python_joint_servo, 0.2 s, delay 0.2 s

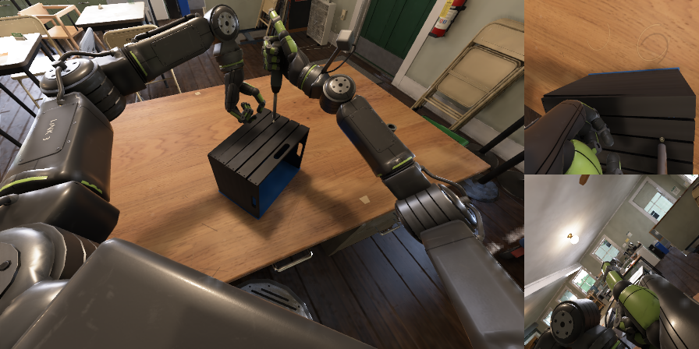R joints 66 1 -55 68 122 -19 21, 556 223 412, -31 94 11, 94 29 17, 0, tips 64 95 80, 22 35 64, 5 32 57, -11 29 54, -28 42 69. L joints 92 44 -83 76 111 -98 144, 525 193 250, 5 -80 -60, 39 -54 75, 2, tips 18 -35 107, 18 -60 108, 6 -44 74, -10 -40 66, -21 -39 60. Torso joints 402. Base. Camera 94 28 602, 55 20 -81, 35 -94 0
right.servo_j([1.145, 0.010, -0.967, 1.179, 2.129, -0.334, 0.359])
right.gripper.move(0.000)
right.move_thumb(0.064, 0.095, 0.080)
right.move_index(0.022, 0.035, 0.064)
right.move_middle(0.005, 0.032, 0.057)
right.move_ring(-0.011, 0.029, 0.054)
right.move_little(-0.028, 0.042, 0.069)
left.servo_j([1.602, 0.763, -1.449, 1.325, 1.938, -1.705, 2.506])
left.gripper.move(0.002)
left.move_thumb(0.018, -0.035, 0.107)
left.move_index(0.018, -0.060, 0.108)
left.move_middle(0.006, -0.044, 0.074)
left.move_ring(-0.010, -0.040, 0.066)
left.move_little(-0.021, -0.039, 0.060)
torso.move(0.402)
base.move(0.000, 0.000, 0.000)

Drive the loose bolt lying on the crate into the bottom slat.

right.servo_j([1.121, 0.003, -0.950, 1.170, 2.126, -0.350, 0.329])
right.move_index(0.022, 0.036, 0.062)
right.move_middle(0.005, 0.035, 0.056)
right.move_ring(-0.012, 0.032, 0.051)
left.servo_j([1.602, 0.763, -1.449, 1.326, 1.938, -1.704, 2.507])
